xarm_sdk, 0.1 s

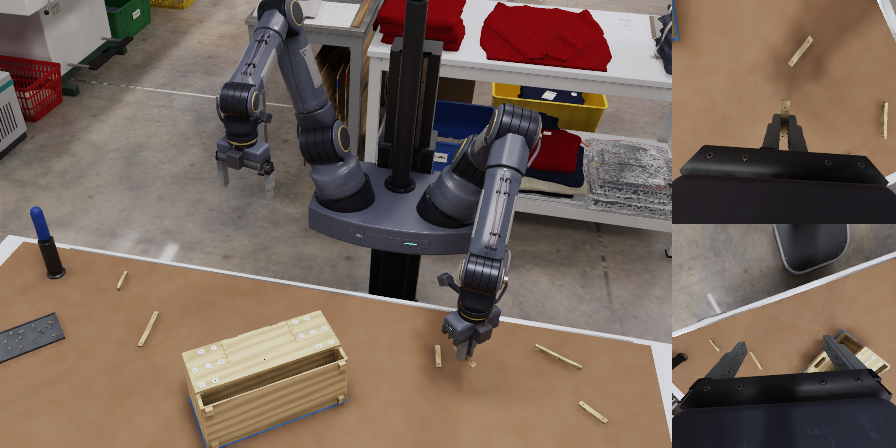R 348 -319 322, 0 1 -100, 23 97 1, 110. L 562 219 133, -1 -1 -100, -68 74 0, 10. Base. Camera 1515 131 1186, -77 -16 -62, -21 98 2
right.set_servo_cartesian([348.1, -318.9, 321.6, 179.4, -0.1, 166.5])
right.set_gripper_position(850)
left.set_servo_cartesian([561.6, 218.6, 133.5, 180.0, -0.6, -137.4])
left.set_gripper_position(77)
base.move(0.0, 0.0, 0.0)

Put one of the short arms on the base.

right.set_servo_cartesian([344.6, -329.1, 311.9, 180.1, -0.3, 165.1])
left.set_servo_cartesian([561.8, 176.9, 158.0, 180.4, -0.7, -134.0])
left.set_gripper_position(0)
